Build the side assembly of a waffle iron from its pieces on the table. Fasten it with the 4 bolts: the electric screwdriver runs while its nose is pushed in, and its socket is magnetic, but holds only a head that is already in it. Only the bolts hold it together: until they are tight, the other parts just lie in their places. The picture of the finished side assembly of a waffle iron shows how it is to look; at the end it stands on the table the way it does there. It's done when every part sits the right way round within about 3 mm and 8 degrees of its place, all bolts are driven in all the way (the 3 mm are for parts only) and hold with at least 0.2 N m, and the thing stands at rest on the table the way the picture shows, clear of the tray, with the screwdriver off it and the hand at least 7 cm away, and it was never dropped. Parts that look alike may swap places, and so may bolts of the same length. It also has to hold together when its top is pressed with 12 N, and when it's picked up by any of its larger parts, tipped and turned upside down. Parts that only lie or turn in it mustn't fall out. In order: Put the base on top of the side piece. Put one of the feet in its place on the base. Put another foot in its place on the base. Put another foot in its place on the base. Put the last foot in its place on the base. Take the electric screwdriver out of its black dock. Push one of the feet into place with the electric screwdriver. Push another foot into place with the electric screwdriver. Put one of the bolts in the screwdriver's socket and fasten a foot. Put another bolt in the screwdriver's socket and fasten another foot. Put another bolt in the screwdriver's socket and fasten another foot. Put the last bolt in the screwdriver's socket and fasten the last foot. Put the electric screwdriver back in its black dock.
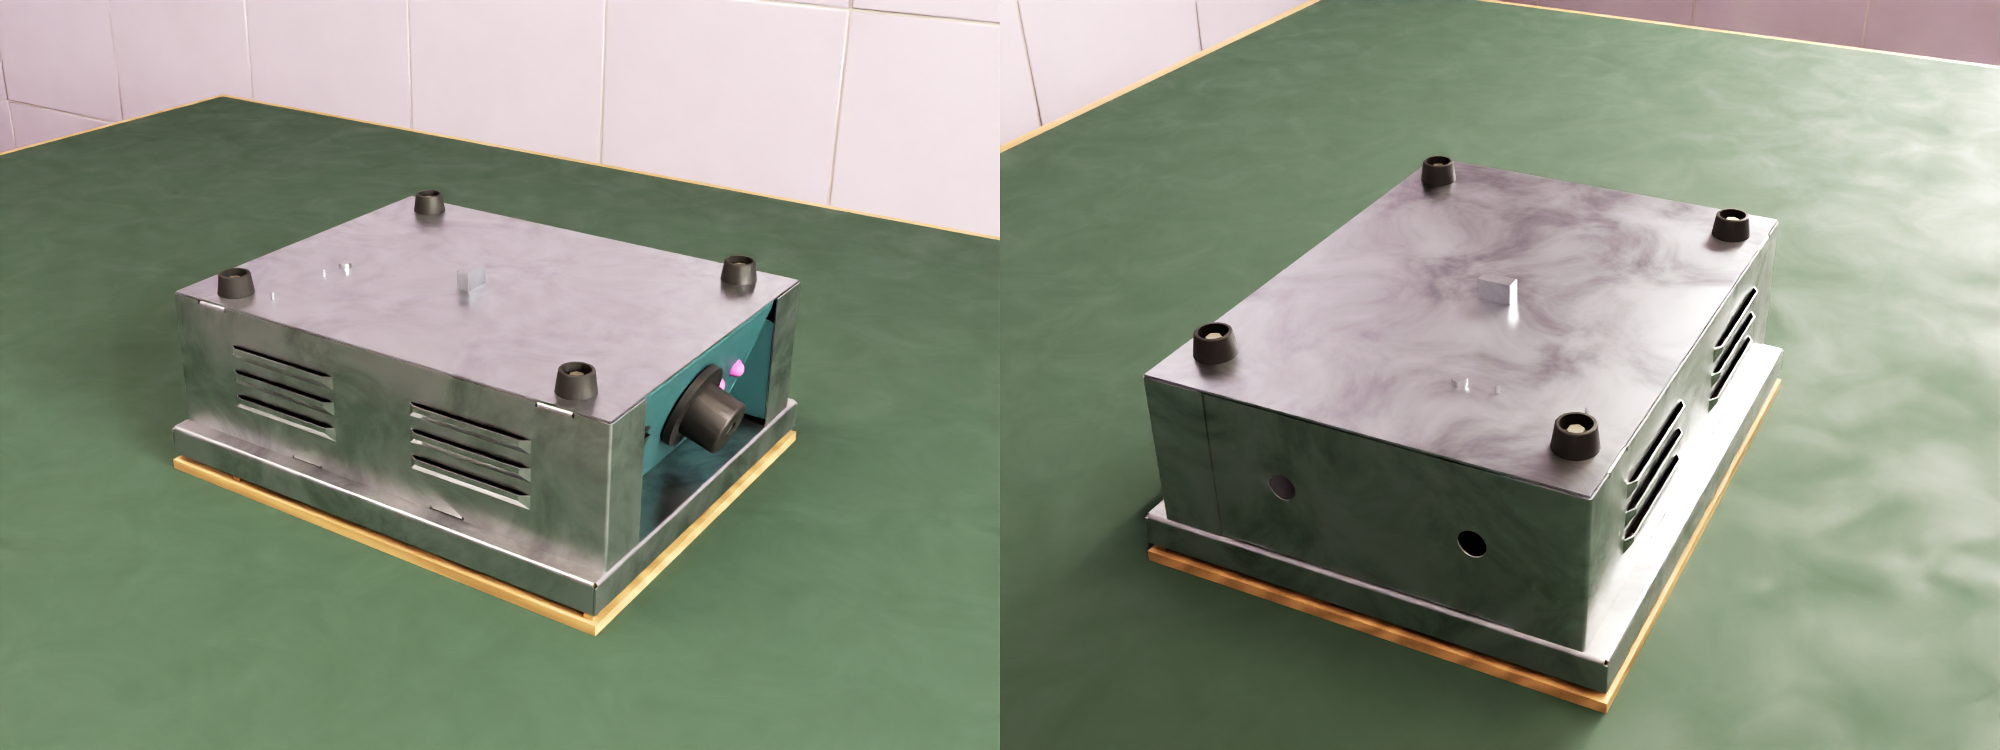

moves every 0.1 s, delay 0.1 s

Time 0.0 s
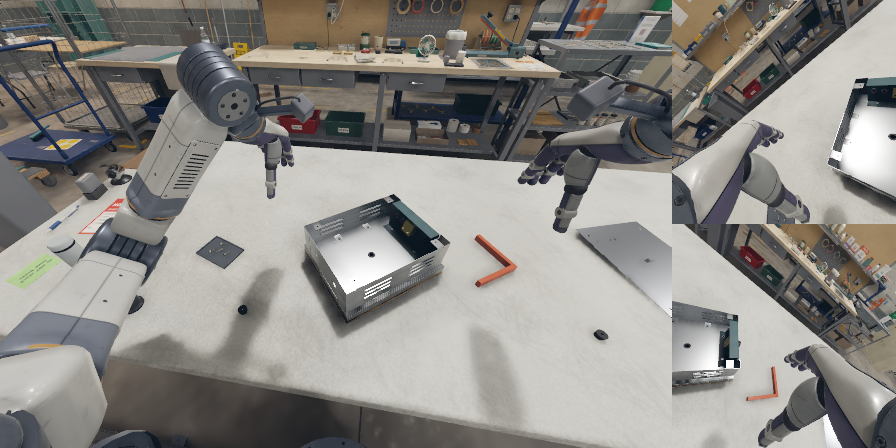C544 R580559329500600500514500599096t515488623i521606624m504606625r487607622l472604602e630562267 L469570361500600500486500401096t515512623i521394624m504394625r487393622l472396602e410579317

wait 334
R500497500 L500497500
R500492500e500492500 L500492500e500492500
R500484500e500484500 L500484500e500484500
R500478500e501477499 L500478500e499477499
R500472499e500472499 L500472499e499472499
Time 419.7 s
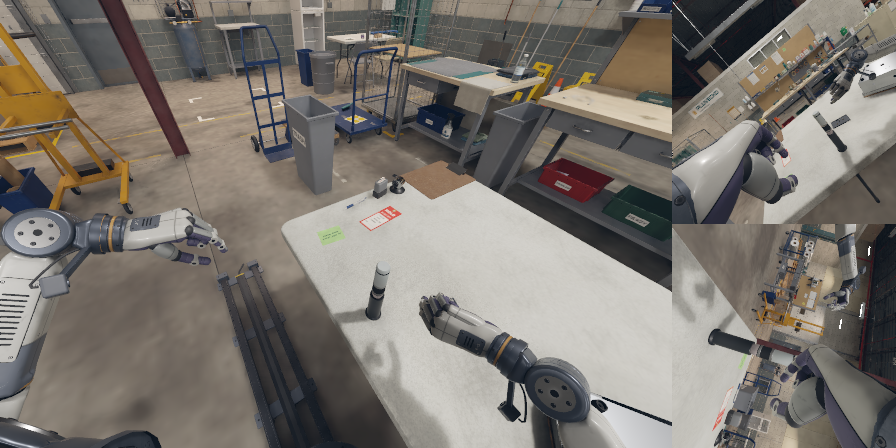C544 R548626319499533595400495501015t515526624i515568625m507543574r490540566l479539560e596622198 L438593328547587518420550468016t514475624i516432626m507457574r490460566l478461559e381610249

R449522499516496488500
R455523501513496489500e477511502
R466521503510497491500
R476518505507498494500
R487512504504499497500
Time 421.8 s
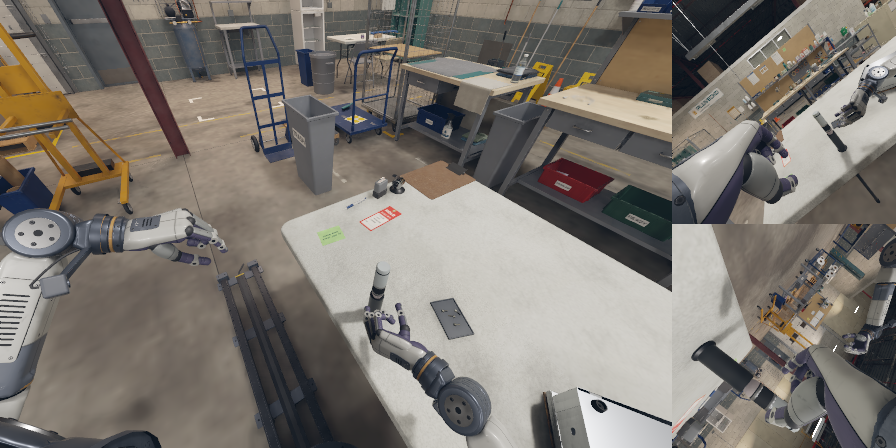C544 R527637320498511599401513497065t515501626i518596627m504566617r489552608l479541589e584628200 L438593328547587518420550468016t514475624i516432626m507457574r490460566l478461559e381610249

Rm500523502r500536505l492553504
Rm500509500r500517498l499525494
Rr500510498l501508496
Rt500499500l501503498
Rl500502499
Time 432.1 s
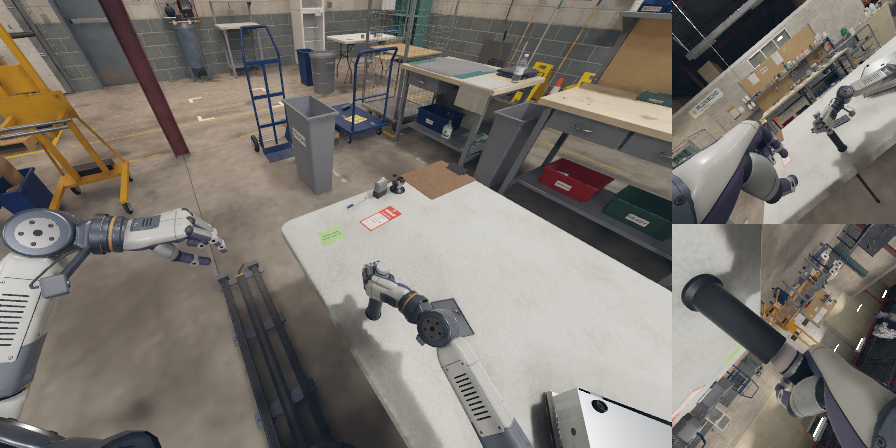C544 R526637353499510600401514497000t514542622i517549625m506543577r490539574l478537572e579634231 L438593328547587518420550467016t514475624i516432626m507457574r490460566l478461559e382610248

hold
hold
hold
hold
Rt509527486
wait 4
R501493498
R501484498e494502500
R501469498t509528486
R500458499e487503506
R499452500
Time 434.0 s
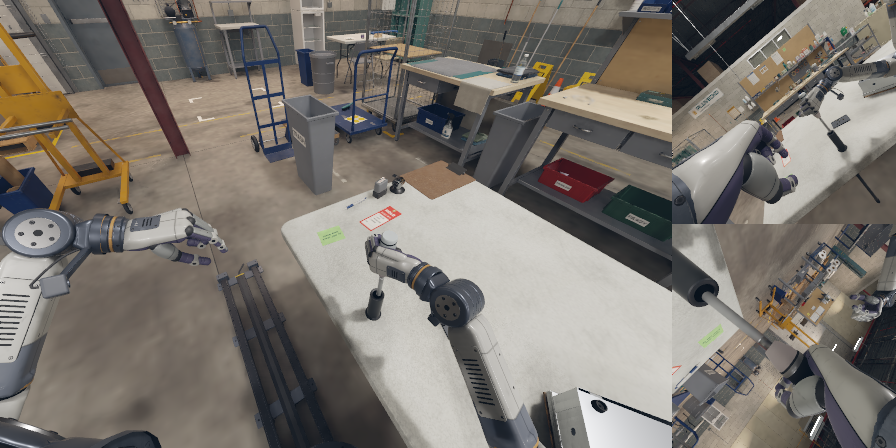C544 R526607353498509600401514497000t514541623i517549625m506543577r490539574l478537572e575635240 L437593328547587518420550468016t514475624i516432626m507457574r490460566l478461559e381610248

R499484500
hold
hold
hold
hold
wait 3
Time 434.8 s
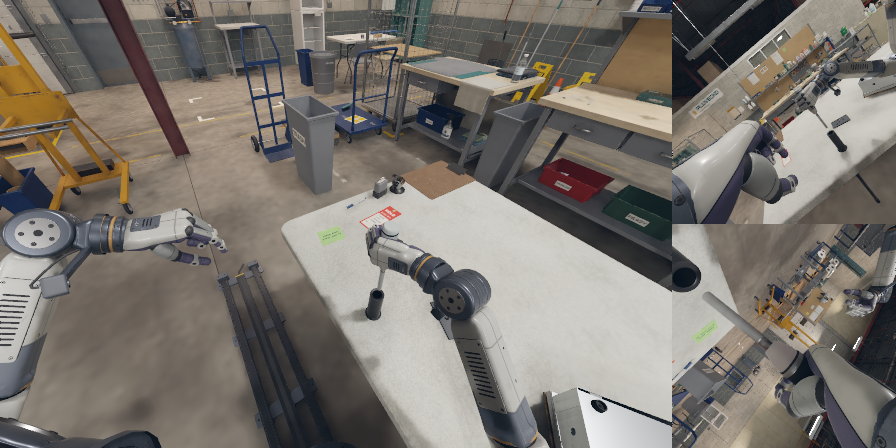C544 R526603353498509600401514497000t515541623i517549625m506543577r490539574l478537572e574634242 L438593328547587518420550468016t514475624i516432626m507457574r490460566l478461559e381610248

hold
hold
hold
hold
Rt510528486
hold
hold
Ri507469482
hold
hold
Rt509529485i507468481
hold
hold
hold
hold
hold
hold
hold
hold
hold
hold
hold
hold
hold
hold
hold
hold
hold
hold
hold
hold
Rt510529486
hold
hold
hold
hold
Rt509529485
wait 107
Rt510530485
hold
hold
hold
hold
hold
hold
hold
hold
hold
hold
hold
hold
hold
hold
hold
hold
hold
hold
hold
hold
hold
hold
hold
hold
hold
hold
hold
hold
hold
hold
hold
hold
hold
hold
hold
hold
hold
hold
hold
hold
hold
hold
hold
hold
hold
hold
hold
hold
Rt509530484
hold
hold
Rt509530485
hold
hold
hold
hold
hold
hold
hold
hold
R500495500
R500487500
R500477500e508495517
R499470500e512493523
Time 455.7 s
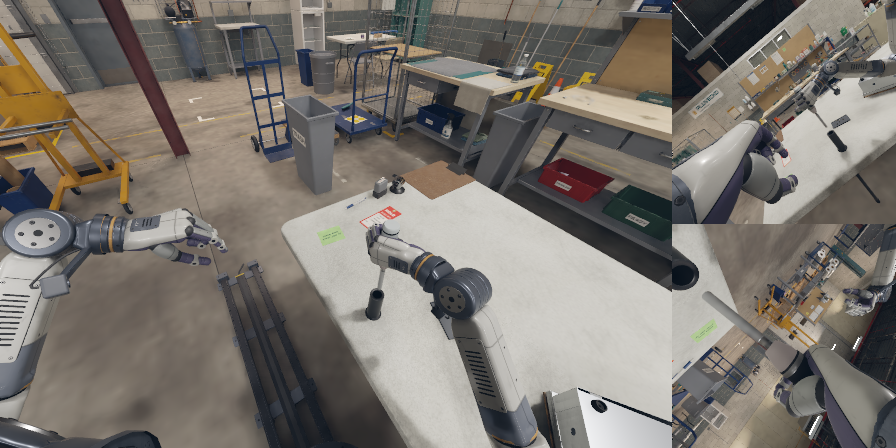C544 R526600353498509600401514497000t516541623i517549625m506543577r490539574l478537572e575634245 L438593328547587518420550468016t514475624i516432626m507457574r490460566l478461559e381610248

R499468500
R500473500
R500481500i507469481
hold
hold
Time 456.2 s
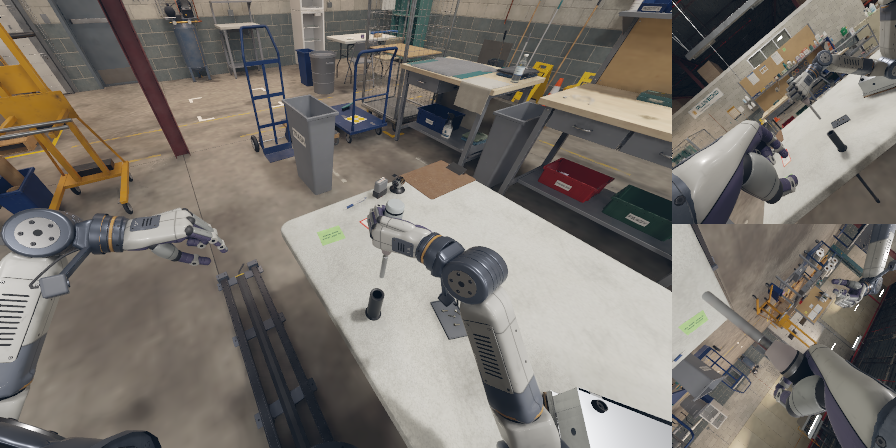C544 R525588353498509600401514497000t516541623i517549625m506543577r490539574l478537572e577631253 L438593328547587518420550468016t514475624i516432626m507457574r490460566l478461559e381610249

hold
R500499499
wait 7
B500500496
B500500485
B500500470
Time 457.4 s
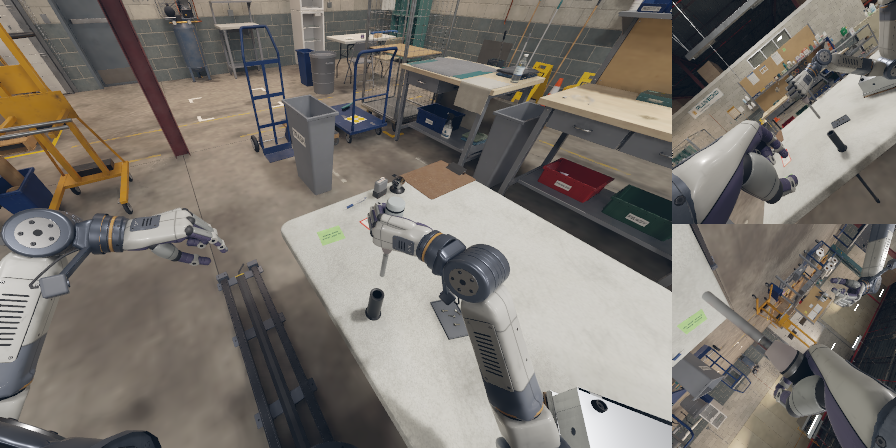C544 R526588353498509600401514497000t516541623i517549625m506543577r490539574l478537572e578631252 L438593328547587518420550468016t514475624i516432626m507457574r490460566l478461559e382610250

B500500455
B500500443
B500500434
B500500427
B500500423
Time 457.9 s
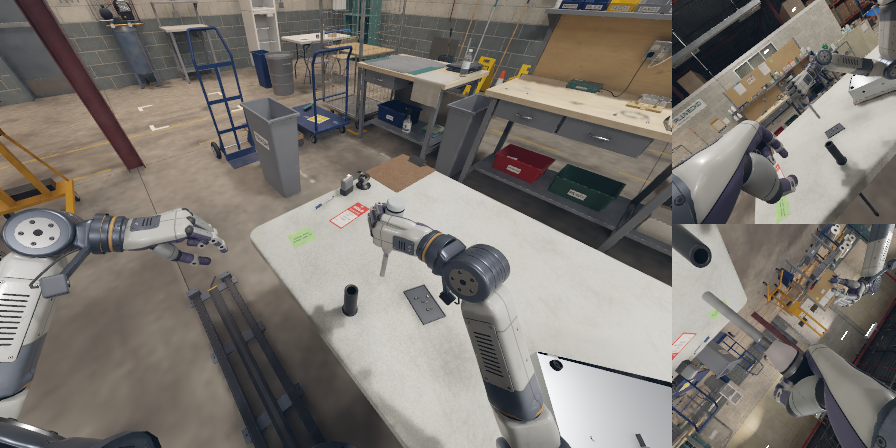C544 R526588353498509600401514497000t516541623i517549625m506543577r490539574l478537572e578631251 L438593328547587518420550468016t514475624i516432626m507457574r490460566l478461559e382610252

B500500424
B500500427
B500500434
B500500445
B500500456
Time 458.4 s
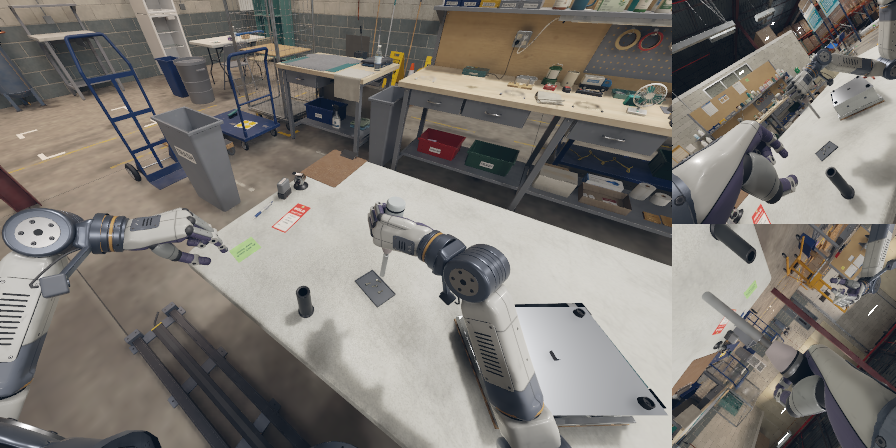C544 R525588353498509600401514497000t516541623i517549625m506543577r490539574l478537572e578631252 L437593328546587518420550468016t514475624i516432626m507457574r490460566l478461559e382610251

B500500471
B500500486
B498494497
B493481501
B487465500
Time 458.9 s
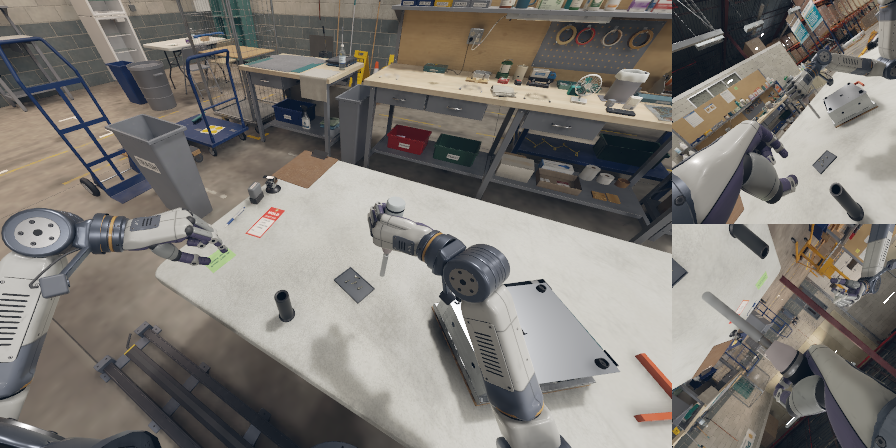C544 R526588353498509600401514497000t516541623i517549625m506543577r490539574l478537572e580631252 L438594328547587518420550467016t514475624i516432626m507457574r490460566l478461559e384610247

B483453500
B480447500
B480447500
B483453500
B486464500
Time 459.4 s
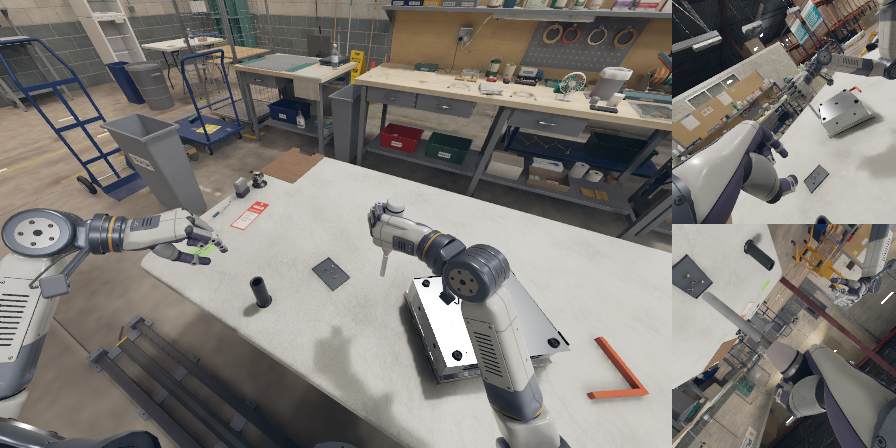C544 R525588353498509600401514497000t516541623i517549625m506543577r490539574l478537572e579631253 L437593328546587518420550468016t514475624i516432626m507457574r490460566l478461559e383610248

B492479500
hold
hold
hold
hold
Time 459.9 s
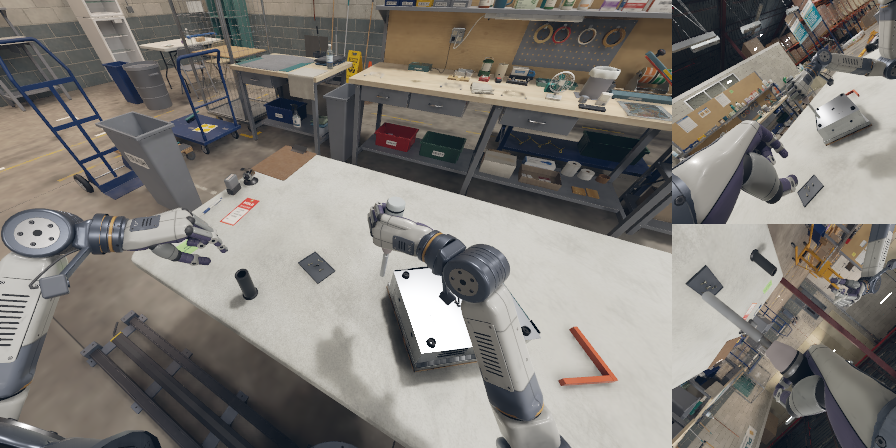C544 R525588353498509600401514497000t516541623i517549625m506543577r490539574l478537572e577631253 L438593328547587518420550467016t514475624i516432626m507457574r490460566l478461559e381610248

hold
hold
hold
R499500501
hold
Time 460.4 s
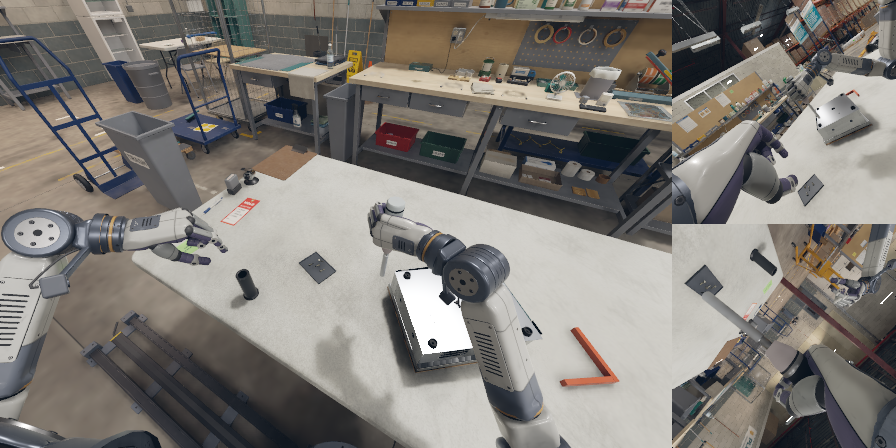C544 R525588353498509600401514497000t516541623i517549625m506543577r490539574l478537572e577631253 L437593328547587518420550468016t514475624i516432626m507457574r490460566l478461559e381610249

hold
hold
hold
hold
hold
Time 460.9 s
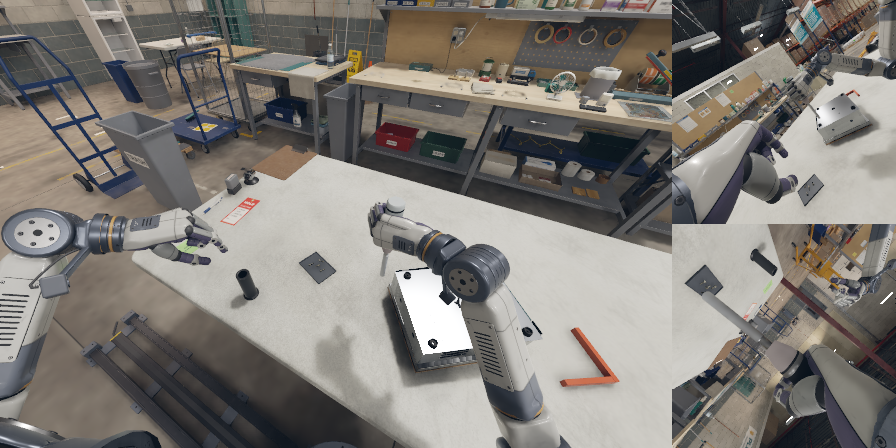C544 R526588353498509600401514497000t516541623i517549625m506543577r490539574l478537572e577631253 L437593328547587518420550468016t514475624i516432626m507457574r490460566l478461559e381610249

hold
hold
R501496500499501500500
R504488503499506500500e499497510
R507475505500512500500e499493520
R511461507500518500500e502486534
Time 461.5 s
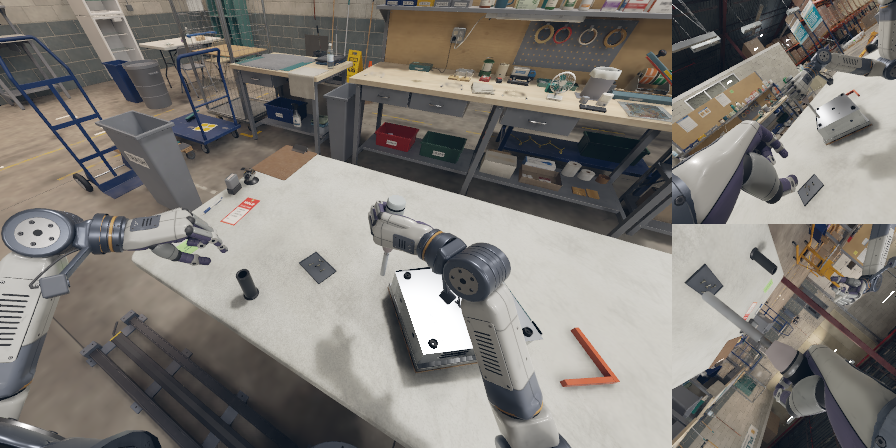C544 R527585354503509600401514502000t516541623i517549625m506543577r490539574l478537572e577630257 L437593328547587518420550468016t514475624i516432626m507457574r490460566l478461559e381610249

R515453506499522500500t508530484e504478545
R519450504499525500500e507471552
R521454500500527500500e504469550
R523465496500529500500e500473541
R523479491500529501500e501476531
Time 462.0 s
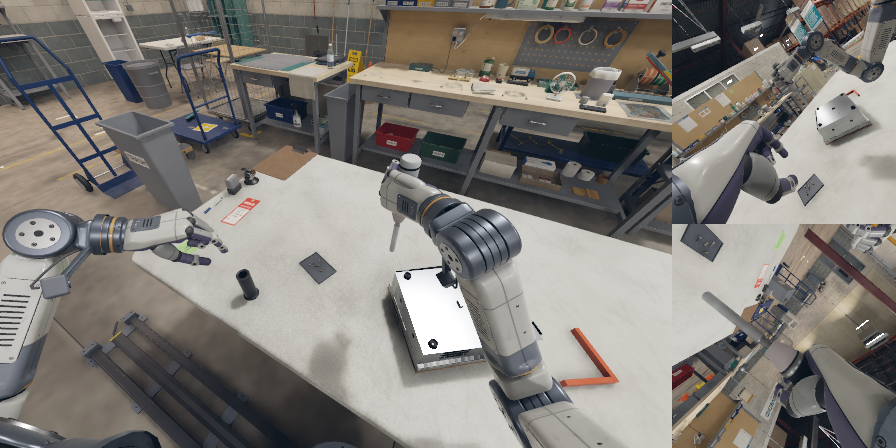C544 R536564355540508591409514539000t515541623i517549625m506543577r490539574l478537572e579617278 L438594328547587518420550467016t514475624i516432626m507457574r490460566l478461559e381610248

R523495486499530501500t509530485e505482520
R523510481499529501500e503493508
R521526478499528500500
R518538476500527500500m500500496e491521481
R514545476499524500500
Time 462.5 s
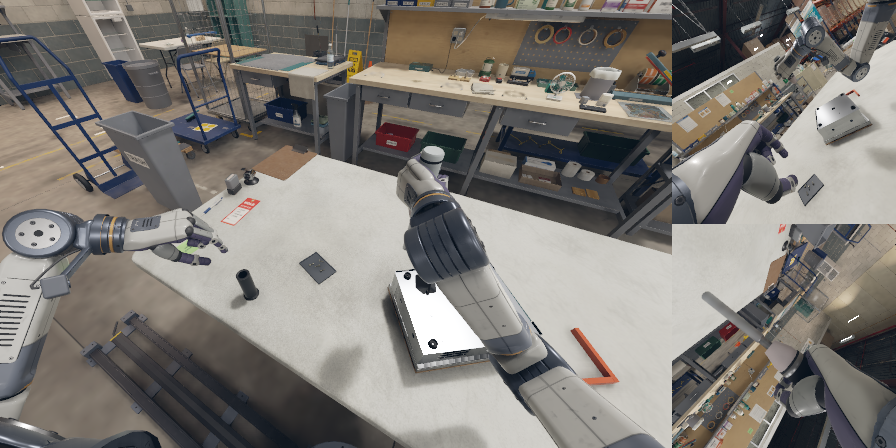C544 R549567347578508562437513577000t515541623i517549625m506543577r490539574l478537572e579616280 L437594328547587518420550467016t514475624i516432626m507457574r490460566l478461559e381610248

R510548477499520500500e492526468
R508550479499517500500
R507553480499515500500e491528458
R506553482499513500500e490526457
R503554484499510501500
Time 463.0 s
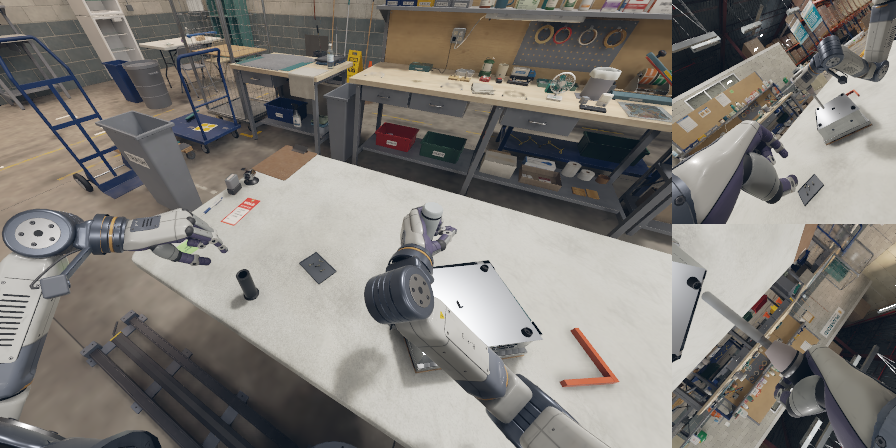C544 R554590335593508536463513592000t515541623i517549625m506543577r490539574l478537572e575628262 L437593328547587518420550467016t514475624i516432626m507457574r490460566l478461559e381610248

R501554489500507501500
R500553494t510530484i507469482
R501550498
R501542499499500501500e508503484
R500533500t509529485i507468481m500500496
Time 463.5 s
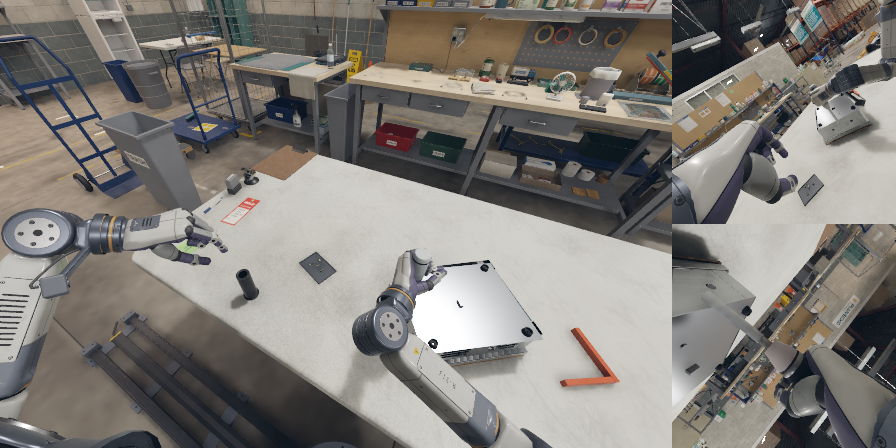C544 R555615331596508528471512595000t516541623i517549625m506543577r490539574l478537572e577632248 L437593328547587518420550468016t514475624i516432626m507457574r490460566l478461559e381610249

R500523500
R499512500
hold
hold
hold
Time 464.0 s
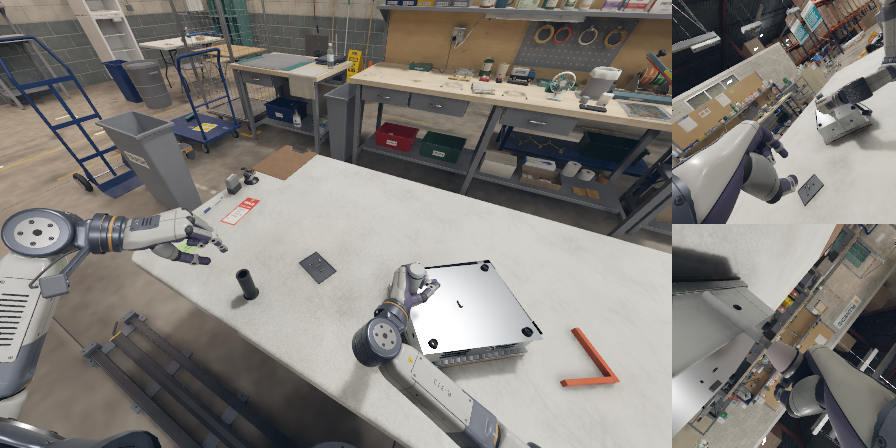C544 R555624331596508528471513595000t516541623i517549625m506543577r490539574l478537572e578632247 L438593328547587518420550468016t514475624i516432626m507457574r490460566l478461559e381610249

R500499500500500501500
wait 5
R502499500
R504499500500500501500
R505499500
R505500500
R505499501
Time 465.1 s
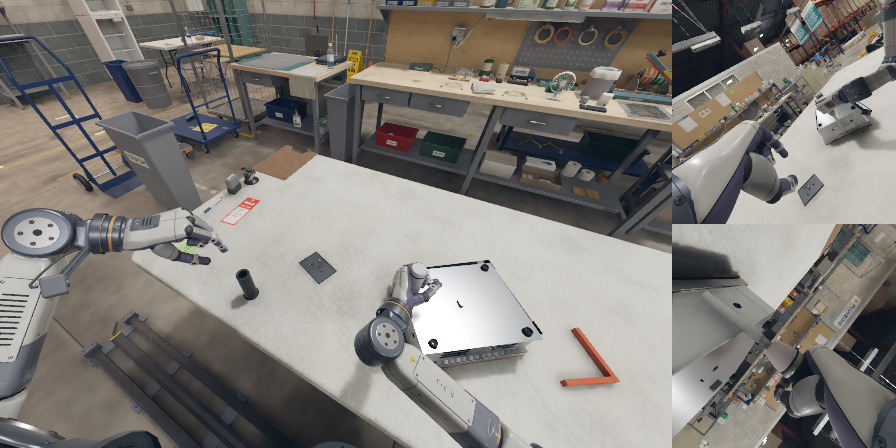C544 R557623331596509528471513595000t516541623i517549625m506543577r490539574l478537572e580632246 L437593328547587518420550468016t514475624i516432626m507457574r490460566l478461559e381610249

R505499501
R505499500
R505499500
R506499500t508529485
R507499501
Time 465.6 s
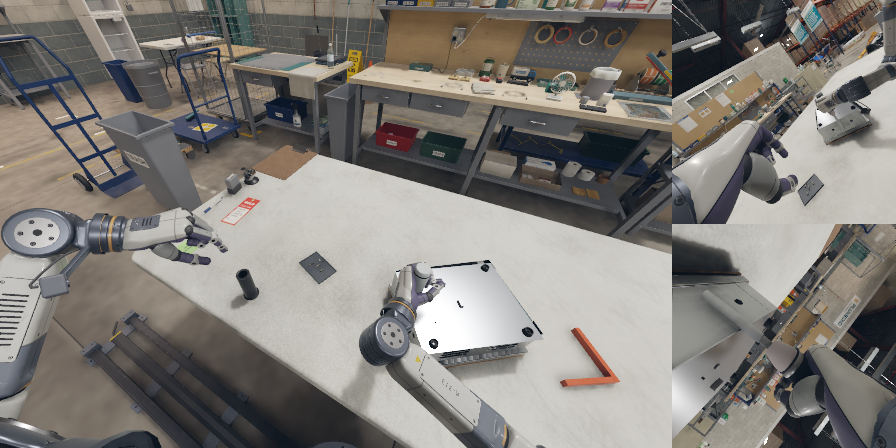C544 R559623332596509528471512595000t516541623i517549625m506543577r490539574l478537572e581632246 L438593328547587518420550468016t514475624i516432626m507457574r490460566l478461559e382610249

R506500501
R505500501
hold
hold
hold
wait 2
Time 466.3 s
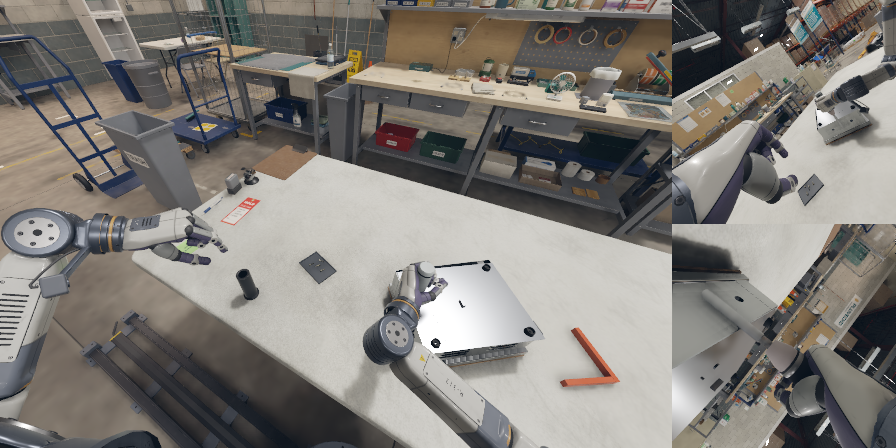C544 R560623332595511528471512595000t516541623i517549625m506543577r490539574l479537572e582632245 L438593328547587518420550468016t514475624i516432626m507457574r490460566l478461559e382610249

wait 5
R500500499
R497500499
R494500499
R491499499
R489499498
R488498498
